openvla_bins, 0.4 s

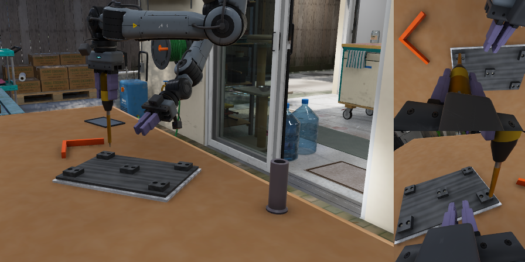R -162 -6 1206, -50 62 -61, -83 -15 53, 14. L -257 -104 1179, -1 97 24, 82 15 -55, 35. Base. Camera 400, 1 -97 -26

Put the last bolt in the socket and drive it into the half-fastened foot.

128 128 128 128 128 128 37 126 131 130 128 128 128 70 128 128 128
